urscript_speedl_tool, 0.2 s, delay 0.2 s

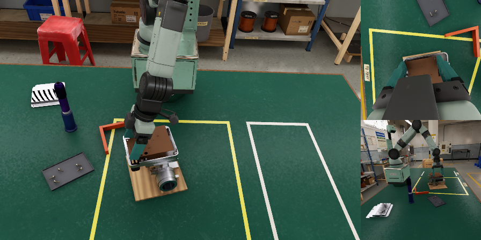R -113 711 615, -33 94 -10, -29 1 96, 81. Camera 869, 3 70 72, 100 -5 0

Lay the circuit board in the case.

speedl(in_tool([-0.003, -0.001, 0.022, -0.05, 0.05, 0.03]), a=5)
rq_move(65)
